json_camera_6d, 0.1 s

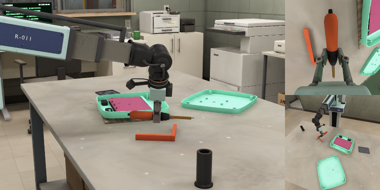R 50 70 1433, -1 81 58, 8 -58 81, 30. Base. Camera 473, -1 -97 -23
{"arm": {"position": [0.050, 0.070, 1.433], "rotation": [-0.997, -0.055, 0.055, 0.077, -0.579, 0.812], "gripper": 0.030}, "base": [0.000, 0.000, 0.000]}

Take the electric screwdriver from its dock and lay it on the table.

{"arm": {"position": [0.038, 0.044, 1.478], "rotation": [-0.952, -0.259, 0.162, 0.300, -0.692, 0.657], "gripper": 0.000}, "base": [0.000, 0.000, 0.000]}
